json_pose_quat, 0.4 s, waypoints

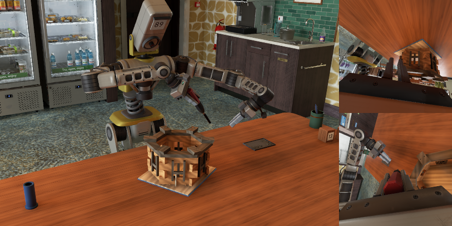R 448 41 336, 20 72 -67, 56 -64 -52, 30. L 456 257 182, -40 -56 -73, 82 -57 -1, 12. Base. Camera 1688 -857 827, -80 49 -34, 52 85 1
{"right": {"position": [0.448, 0.041, 0.336], "rotation": [0.351, -0.883, -0.234, -0.205], "gripper": 0.030}, "left": {"position": [0.456, 0.257, 0.182], "rotation": [0.165, 0.822, 0.434, -0.329], "gripper": 0.012}, "base": [0.000, 0.000, 0.000]}

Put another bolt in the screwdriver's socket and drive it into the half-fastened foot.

{"right": {"position": [0.433, -0.018, 0.375], "rotation": [0.265, -0.914, -0.246, -0.187], "gripper": 0.000}, "left": {"position": [0.455, 0.284, 0.172], "rotation": [0.211, 0.915, 0.234, -0.251]}}
